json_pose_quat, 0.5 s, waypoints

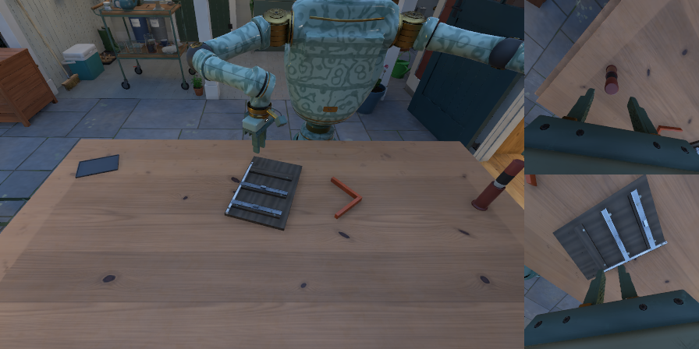R 467 -292 183, -1 0 -100, 86 -51 -1, 24. L 544 481 253, 0 0 -100, 57 -82 0, 60. Base. Camera 1126 -278 690, -72 0 -69, -2 100 1
{"right": {"position": [0.467, -0.292, 0.183], "rotation": [0.002, -0.869, -0.495, 0.002], "gripper": 0.024}, "left": {"position": [0.544, 0.481, 0.253], "rotation": [0.001, 0.955, 0.298, 0.002], "gripper": 0.060}, "base": [0.000, 0.000, 0.000]}

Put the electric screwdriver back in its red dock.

{"done": true}
